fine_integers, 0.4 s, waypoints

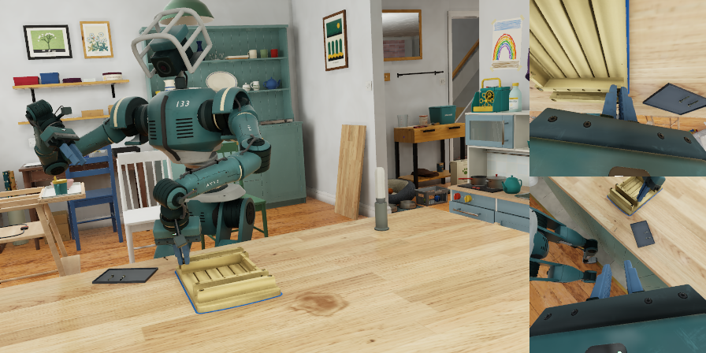R 375 -173 303, 0 64 -77, 97 17 15, 24. L 494 257 57, -38 -18 -91, 43 -90 0, 6. Base. Camera 1469 937 447, -90 -40 -16, -39 92 -8
37490,-17319,30286,-16263,-20474,-7421,2374,49401,25701,5658,29084,6530,-6424,598,0,0,0

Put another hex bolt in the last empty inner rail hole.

37497,-17318,30291,-16263,-20476,-7430,2374,49389,25689,5503,29086,6529,-6421,0,-1,4,-8
